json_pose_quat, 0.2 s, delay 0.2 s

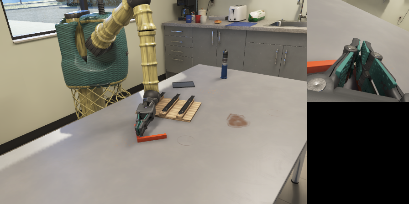R 447 -828 812, -11 -96 -26, -99 11 0, 5. Base. Camera 678 -1735 1374, -16 89 -42, 99 15 -6
{"arm": {"position": [0.447, -0.828, 0.812], "rotation": [0.454, 0.529, -0.592, 0.404], "gripper": 0.005}, "base": [0.000, 0.000, 0.000]}

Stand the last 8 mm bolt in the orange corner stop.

{"arm": {"position": [0.448, -0.830, 0.812], "rotation": [0.455, 0.529, -0.592, 0.403], "gripper": 0.000}}
